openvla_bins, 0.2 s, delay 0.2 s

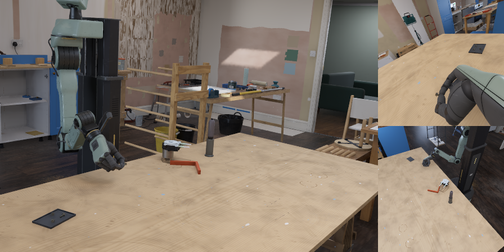R -264 165 1660, 71 65 27, -5 42 -91, 0, tips 22 48 128, 25 65 130, 8 54 76, -13 52 68. Base. Camera 615, 7 -97 -22

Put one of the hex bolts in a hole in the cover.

142 119 156 128 112 112 0 128 128 128 128 128 128 128 128 128 128 128 128 128 128 128
